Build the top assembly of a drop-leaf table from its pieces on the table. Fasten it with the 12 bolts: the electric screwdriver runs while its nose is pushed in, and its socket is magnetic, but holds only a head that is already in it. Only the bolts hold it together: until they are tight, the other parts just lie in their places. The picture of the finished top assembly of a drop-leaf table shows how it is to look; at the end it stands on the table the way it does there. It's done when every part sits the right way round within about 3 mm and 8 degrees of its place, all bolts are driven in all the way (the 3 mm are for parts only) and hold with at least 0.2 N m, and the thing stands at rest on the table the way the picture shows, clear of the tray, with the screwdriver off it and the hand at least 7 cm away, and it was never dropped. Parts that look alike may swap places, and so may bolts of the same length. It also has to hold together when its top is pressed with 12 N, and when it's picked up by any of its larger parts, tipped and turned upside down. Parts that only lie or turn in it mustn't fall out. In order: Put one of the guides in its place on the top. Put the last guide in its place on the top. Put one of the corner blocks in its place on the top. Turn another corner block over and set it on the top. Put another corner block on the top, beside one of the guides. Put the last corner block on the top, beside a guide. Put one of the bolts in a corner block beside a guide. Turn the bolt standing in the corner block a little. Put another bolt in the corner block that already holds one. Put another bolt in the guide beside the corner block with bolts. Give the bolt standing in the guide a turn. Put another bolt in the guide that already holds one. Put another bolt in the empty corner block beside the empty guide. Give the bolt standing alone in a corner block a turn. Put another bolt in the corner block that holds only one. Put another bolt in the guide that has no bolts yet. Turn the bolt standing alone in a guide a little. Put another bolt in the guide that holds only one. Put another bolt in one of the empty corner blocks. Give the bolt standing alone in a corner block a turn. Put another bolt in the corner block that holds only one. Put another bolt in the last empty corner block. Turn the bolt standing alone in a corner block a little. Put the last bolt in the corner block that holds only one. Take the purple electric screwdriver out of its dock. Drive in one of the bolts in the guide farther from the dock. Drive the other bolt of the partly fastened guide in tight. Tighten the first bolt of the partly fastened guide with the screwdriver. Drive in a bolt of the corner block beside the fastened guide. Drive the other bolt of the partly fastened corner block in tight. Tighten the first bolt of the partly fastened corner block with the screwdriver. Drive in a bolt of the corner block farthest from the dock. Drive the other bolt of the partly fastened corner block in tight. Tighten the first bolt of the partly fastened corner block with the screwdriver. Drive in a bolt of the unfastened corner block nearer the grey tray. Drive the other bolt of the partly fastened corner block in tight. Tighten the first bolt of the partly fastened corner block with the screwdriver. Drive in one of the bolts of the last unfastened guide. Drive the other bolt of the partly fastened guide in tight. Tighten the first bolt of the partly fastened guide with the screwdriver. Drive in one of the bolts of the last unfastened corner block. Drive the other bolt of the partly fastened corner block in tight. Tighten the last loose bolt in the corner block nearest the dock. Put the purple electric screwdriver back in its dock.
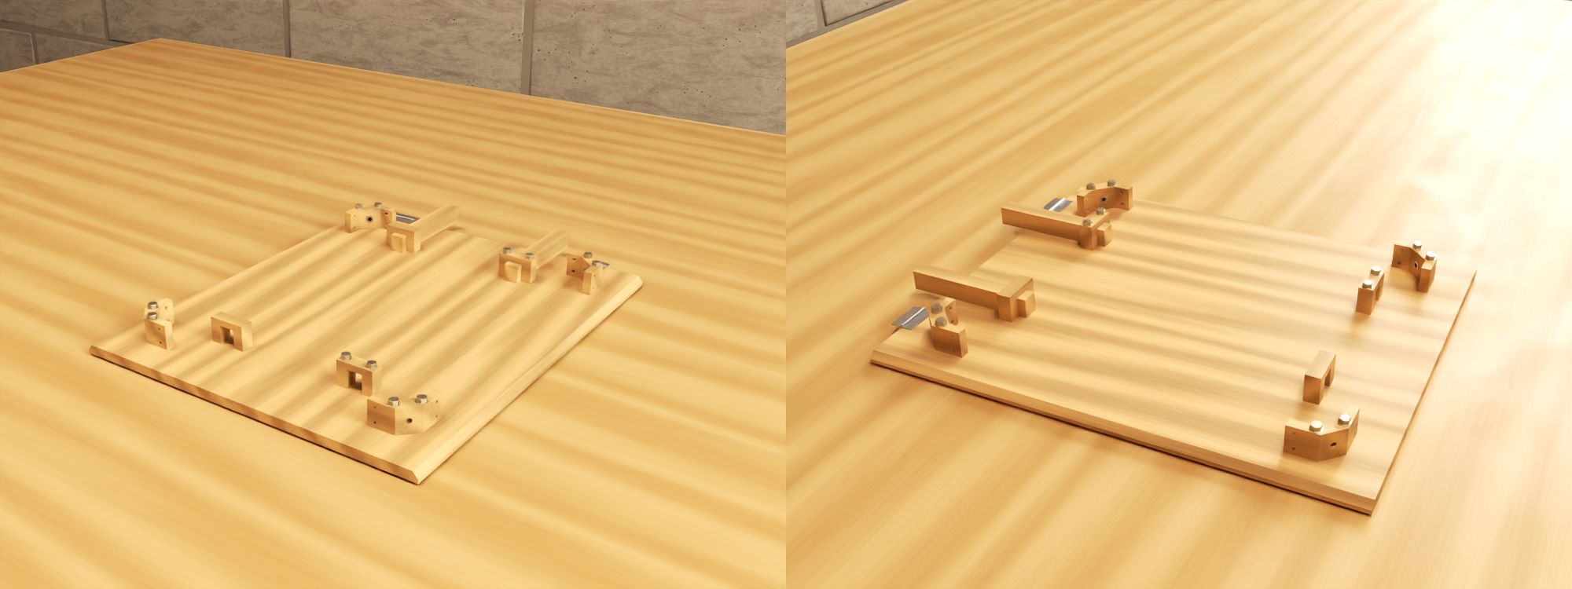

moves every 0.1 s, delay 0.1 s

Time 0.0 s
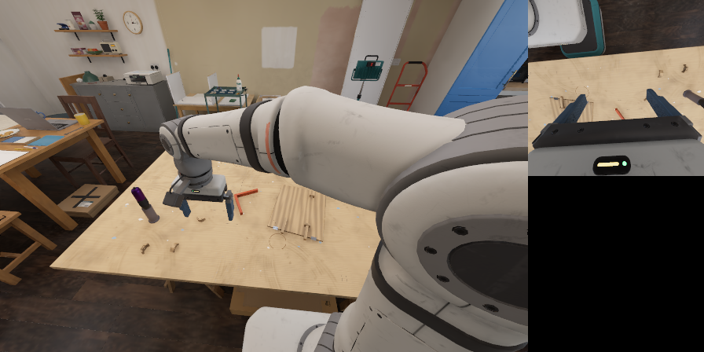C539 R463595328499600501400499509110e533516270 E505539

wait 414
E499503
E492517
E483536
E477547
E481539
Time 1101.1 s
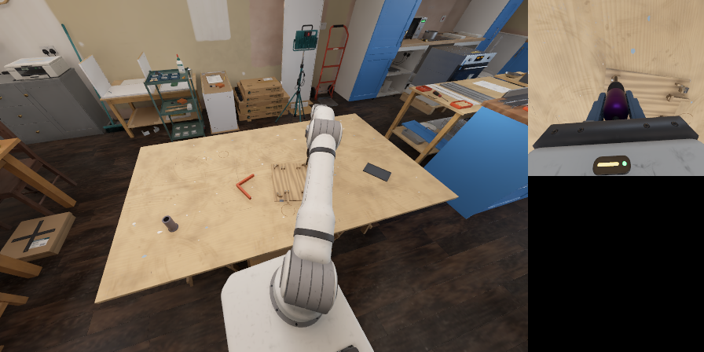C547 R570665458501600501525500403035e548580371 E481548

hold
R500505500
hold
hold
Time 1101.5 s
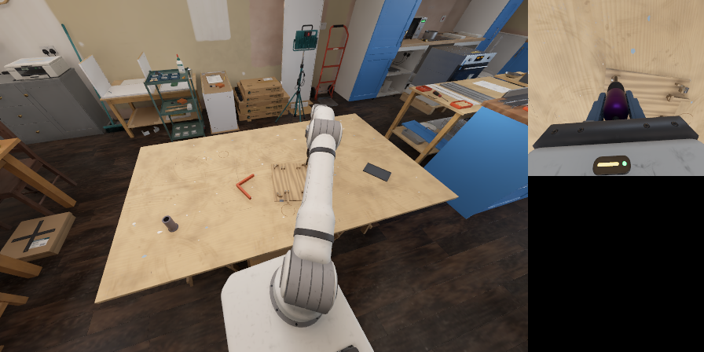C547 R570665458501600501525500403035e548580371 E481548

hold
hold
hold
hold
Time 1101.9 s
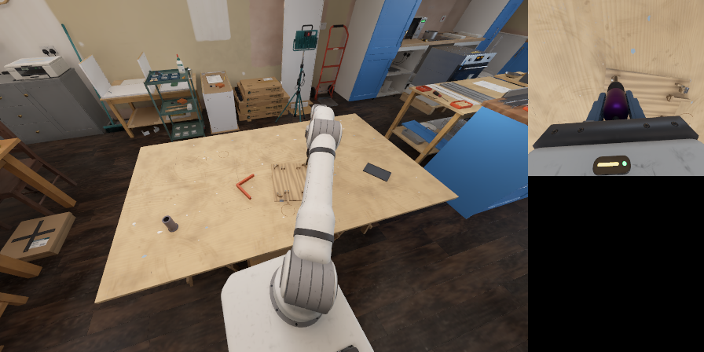C547 R570665458501600501525500403035e547580371 E481548

hold
R500505500
hold
hold
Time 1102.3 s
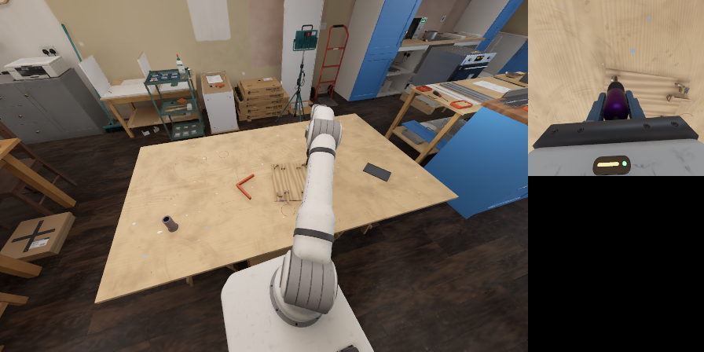C547 R570665458501600501525500403035e547580371 E481548

hold
hold
hold
hold
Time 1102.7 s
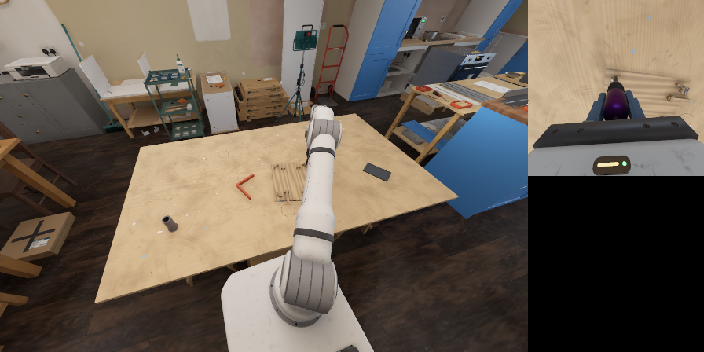C547 R570665458501600501525500403035e547580371 E481548

hold
R500505501
hold
hold
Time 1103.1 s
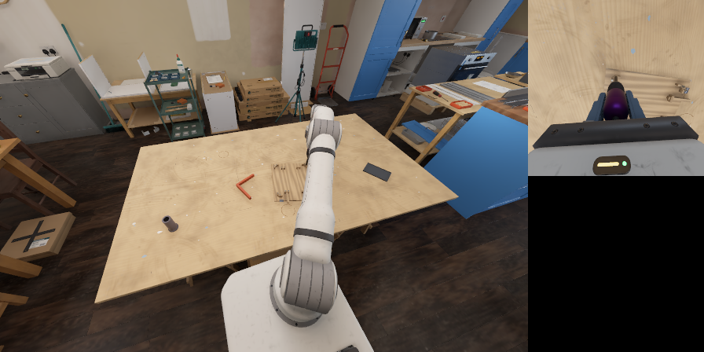C547 R570665458501600500525500403035e547580371 E481548

R501504500
hold
R500504500
hold
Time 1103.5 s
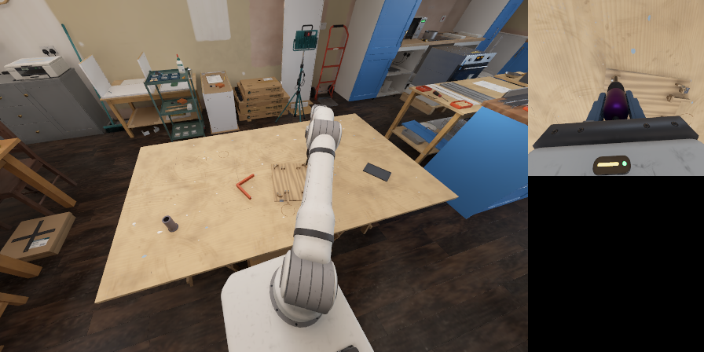C547 R570665458501600500525500403035e548580371 E481548

R500505500
hold
hold
hold
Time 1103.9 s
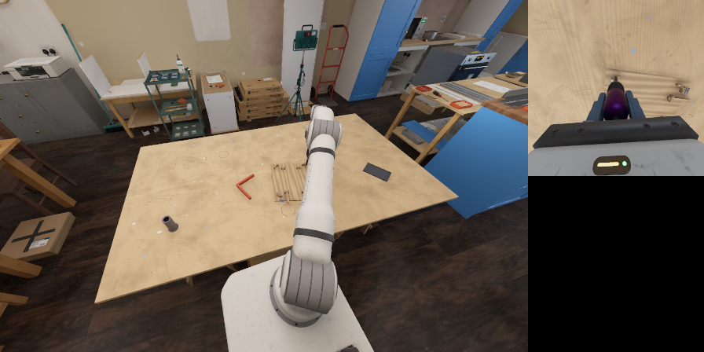C547 R570665458501600500525500403035e547580371 E481548

hold
hold
R500505500
hold
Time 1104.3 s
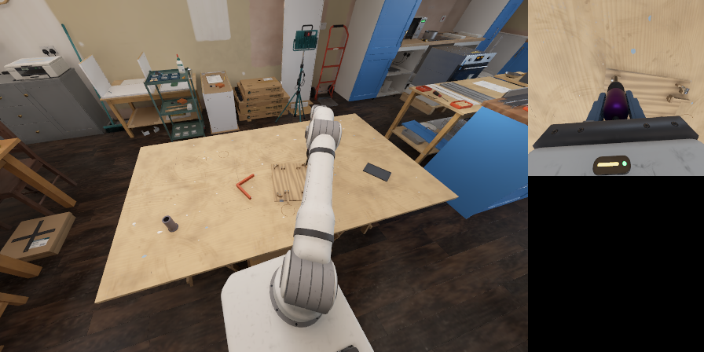C547 R570665458501600500526500403035e547580371 E481548

hold
hold
hold
R501505500
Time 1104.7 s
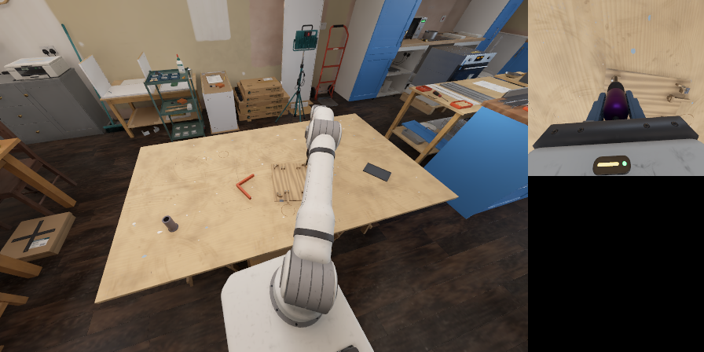C547 R570666458501600500525500403035e547580371 E481548

hold
R501506500
hold
hold
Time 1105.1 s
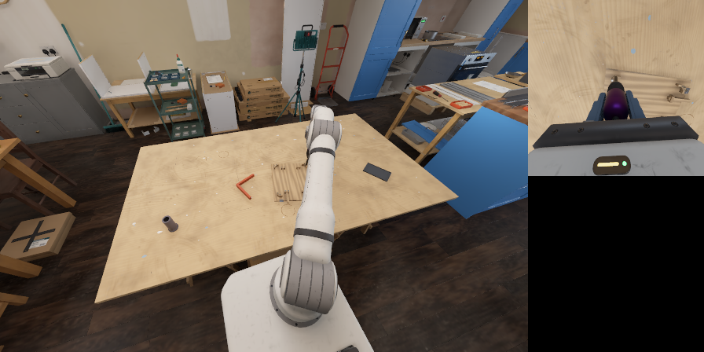C547 R570666458501600501525500403035e548580371 E481548

hold
hold
hold
hold
hold
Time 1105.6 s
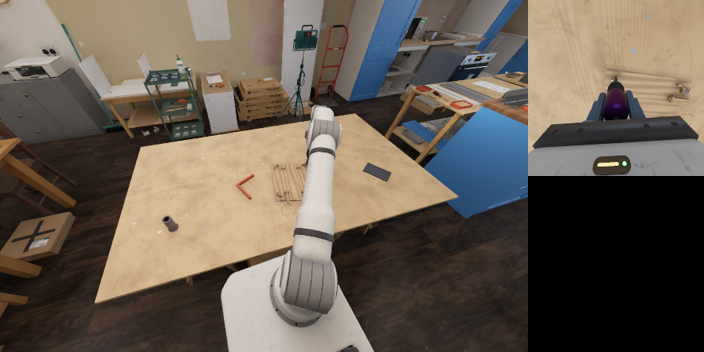C547 R570666458501600501525500403035e548580371 E481548

R500504500
R500502500
R500500500
R501500500
hold
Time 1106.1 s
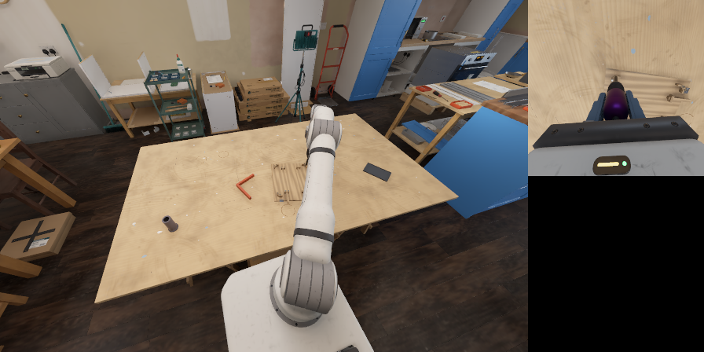C547 R570665458501600500525500403035e547580371 E481548

R500501500
hold
hold
hold
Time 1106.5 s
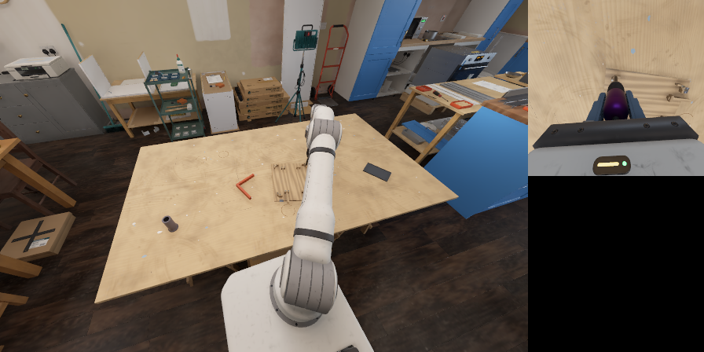C547 R570665458501600500525500403035e547580370 E481548

hold
R499501499501500498500
R496501498501500496500
R493501497502500494500
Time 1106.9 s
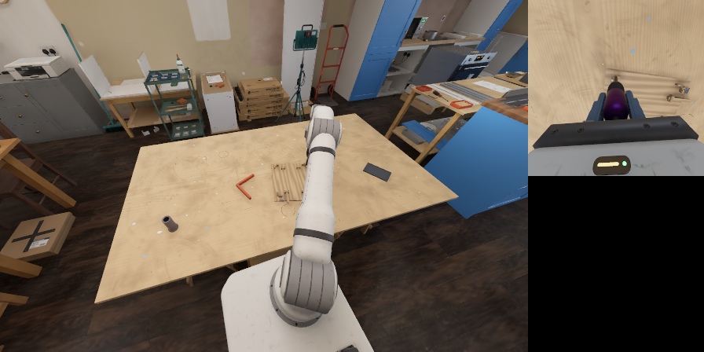C547 R569665457502600501525500403035e547579370 E481548

R492501496502500493500
R490501496502500492500
R489502496502500491500
R489502496502501491500
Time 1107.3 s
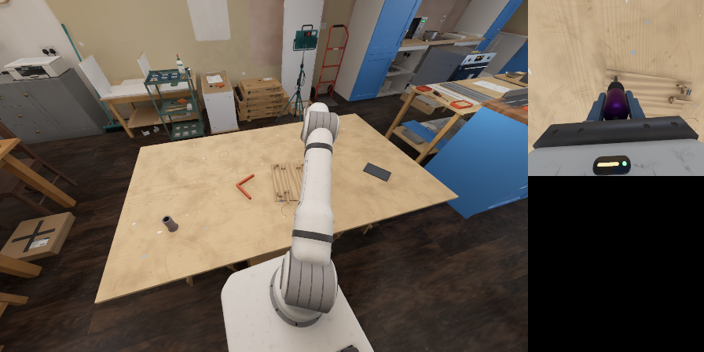C547 R566665456514599505525501403035e542572369 E481548

R489503496503500492500
R490503496502500492500
R489503496502500492500
R489503496502500492500
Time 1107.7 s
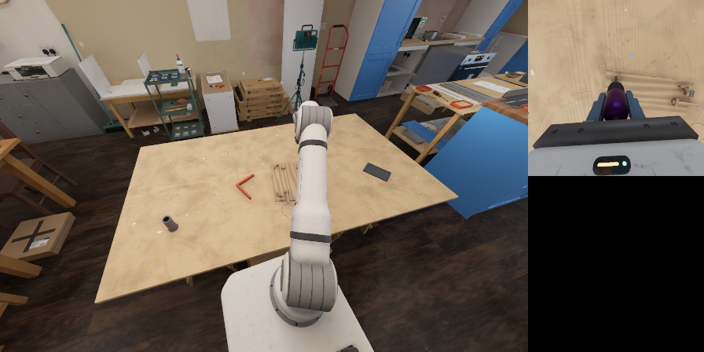C547 R562666455526596509525502403035e536567367 E481548

R490503496502500493500
R493502497501500496500
R495500498501500498500
R497498498500500499500
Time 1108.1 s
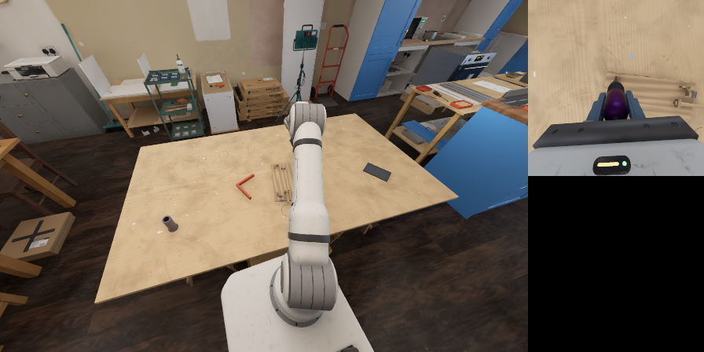C547 R558667454537592512526503403035e531565366 E481548

R497495499
R499492500
R500489500
R501488500500500501500
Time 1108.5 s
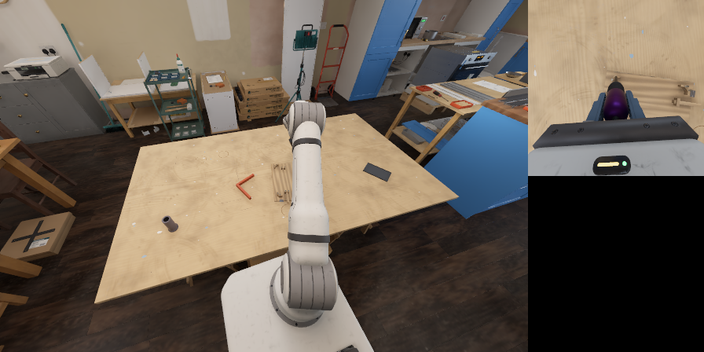C547 R557666453538592512526502403035e530564366 E481548

R502488502499500503500
R506490505498500507500
R509493506496500512500
R511493508495500515500
